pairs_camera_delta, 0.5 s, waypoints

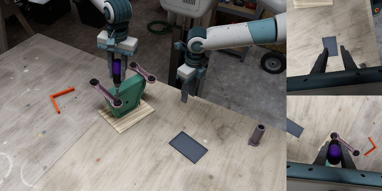R -96 -74 975, -7 71 70, -95 -27 18, 33. L 179 2 1041, 0 71 70, 70 -50 51, 40. Base. Camera 976, 0 -72 -70

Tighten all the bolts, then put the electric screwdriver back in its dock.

R: position x=+46 y=+6 z=+5 rotation rx=-0.4 ry=-12.5 rz=+12.9 grip=-10 | L: position x=+1 y=+1 z=+0 | base forward=+0 left=+0 turn_left=+0.0
